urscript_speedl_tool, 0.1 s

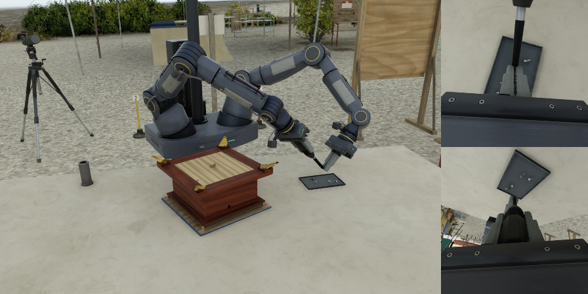R 291 505 1224, 61 75 25, -63 26 73, 31. L 381 599 1262, -59 76 -25, -39 0 92, 2. Base. Camera 659, -1 37 93, 100 3 0

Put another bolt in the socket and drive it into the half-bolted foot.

speedl(in_tool([0.000, 0.000, 0.000, 0.00, 0.00, 0.00]), a=5) # right
rq_move(205) # right
speedl(in_tool([-0.004, 0.000, 0.003, 0.00, 0.00, 0.00]), a=5) # left
rq_move(216) # left
set_base([0.000, 0.000, 0.00])
